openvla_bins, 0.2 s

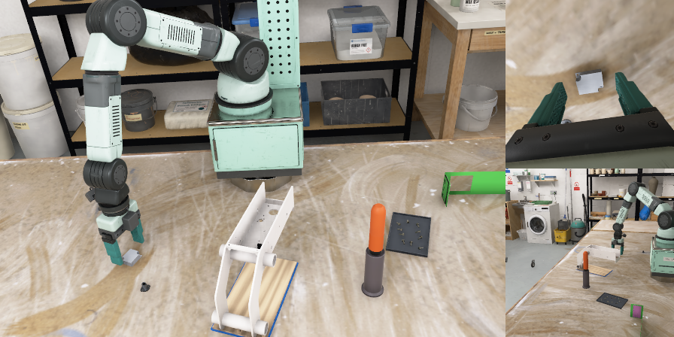R -309 197 1197, 8 84 54, 43 -51 74, 74. Camera 1579, -8 -84 -54

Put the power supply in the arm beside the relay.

128 129 128 128 128 128 202
